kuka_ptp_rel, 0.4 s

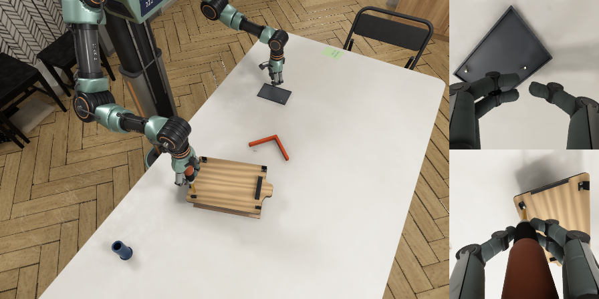R joints 6 32 98 33 -102 -89, 448 -402 234, 2 0 -100, -7 100 -1, 18, tips 0 -18 145, 12 16 146, -12 18 146. L joints 4 10 74 10 -79 -44, 426 313 50, 0 0 -100, -75 67 1, 11, tips 0 15 130, 12 -14 131, -12 -14 131. Torso joints 900. Base. Camera 828 -720 1088, -32 45 -83, 86 52 -5

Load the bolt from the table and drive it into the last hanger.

R: PTP_REL {A1 0.32, A2 0.81, A3 1.05, A4 0.98, A5 -1.12, A6 0.70}
R: GRIP(3.6)
L: GRIP(11.0)
